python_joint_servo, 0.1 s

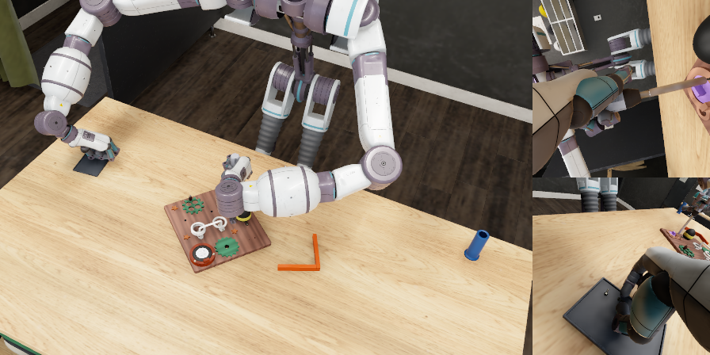R joints 86 67 -100 75 -54 79 65, 518 -515 764, -17 -1 -99, -39 92 6, 3, tips 24 41 133, 27 75 135, 9 54 93. L joints 74 31 -76 91 -44 95 11, 468 -54 922, -41 -85 -34, 91 -40 -11, 0, tips 84 -118 98, 31 -42 82, 7 -44 71. Torso joints 501. Base. Camera 1550 543 2149, -64 -26 -72, -43 90 5
right.servo_j([1.502, 1.168, -1.740, 1.313, -0.941, 1.387, 1.128])
right.gripper.move(0.003)
right.move_thumb(0.024, 0.041, 0.133)
right.move_index(0.027, 0.075, 0.135)
right.move_middle(0.009, 0.054, 0.093)
left.servo_j([1.286, 0.546, -1.321, 1.590, -0.761, 1.662, 0.192])
left.gripper.move(0.000)
left.move_thumb(0.084, -0.118, 0.098)
left.move_index(0.031, -0.042, 0.082)
left.move_middle(0.007, -0.044, 0.071)
torso.move(0.501)
base.move(0.000, 0.000, 0.000)

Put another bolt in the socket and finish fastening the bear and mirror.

right.servo_j([1.499, 1.165, -1.743, 1.312, -0.945, 1.379, 1.128])
right.gripper.move(0.005)
right.move_index(0.026, 0.079, 0.139)
left.servo_j([1.289, 0.546, -1.322, 1.591, -0.761, 1.660, 0.200])
left.move_index(0.031, -0.044, 0.078)
left.move_middle(0.008, -0.049, 0.069)
